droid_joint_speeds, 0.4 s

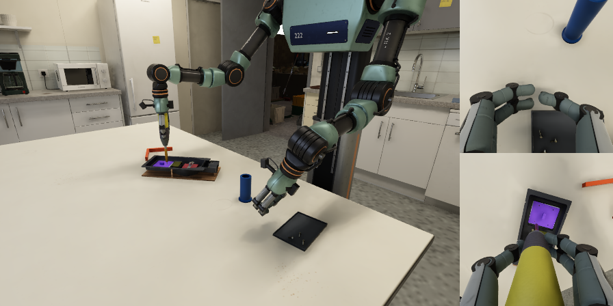R joints 30 15 66 12 -98 114, 566 -369 938, -1 -1 -100, -50 -87 2, 28, tips 0 -25 146, 12 20 146, -12 21 146. L joints 14 1 67 26 -74 -2, 517 150 821, 12 -42 -90, -99 -9 -9, 5, tips 0 12 130, 12 -10 131, -12 -11 131. Torso joints 868. Base. Camera 984 568 1221, -59 -73 -35, -78 63 0

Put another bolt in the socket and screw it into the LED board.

[0.00, 0.00, -0.01, 0.00, 0.01, 0.00, 0.89, 0.000, 0.000, 0.000, 0.000, 0.000, 0.000, 0.000, 0.000, 0.000, -0.05, 0.01, 0.14, -0.35, -0.18, -0.49, 0.96, 0.000, 0.000, 0.000, 0.000, 0.000, 0.000, 0.000, 0.000, 0.000, 0.000, 0.000, 0.000, 0.000]
